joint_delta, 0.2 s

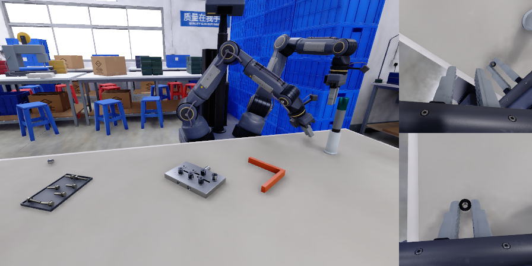R joints -71 55 -24 86 52 36 -71, 338 312 31, 2 61 -79, 100 -3 1, 15. L joints -24 -6 -37 93 -23 87 17, 332 401 172, 1 0 -100, 50 -86 1, 25. Torso joints 309. Base. Camera 1078 -380 369, -91 21 -36, 23 97 0

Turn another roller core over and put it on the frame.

R450500437501472507609493
